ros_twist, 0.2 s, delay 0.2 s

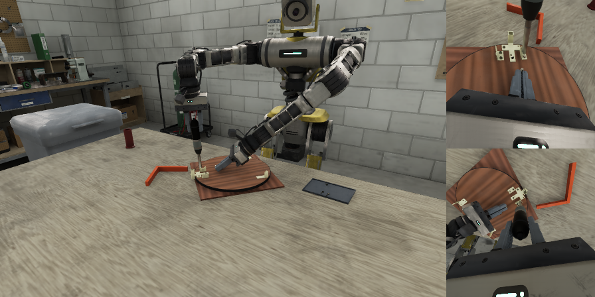R 542 -215 200, -10 -1 -99, 44 -90 -4, 31. L 493 -153 34, 36 -70 -61, -90 -44 -2, 2. Base. Camera 1280 328 481, -80 -47 -37, -49 87 -4

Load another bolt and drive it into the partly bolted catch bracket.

right_twist: {linear: {x: 0.000, y: -0.002, z: 0.000}, angular: {x: 0.00, y: 0.00, z: 0.00}}
right_gripper: {position: 0.021}
left_twist: {linear: {x: 0.000, y: 0.000, z: 0.000}, angular: {x: 0.00, y: 0.00, z: 0.00}}
left_gripper: {position: 0.000}
cmd_vel: {linear: {x: 0.000, y: 0.000}, angular: {z: 0.00}}
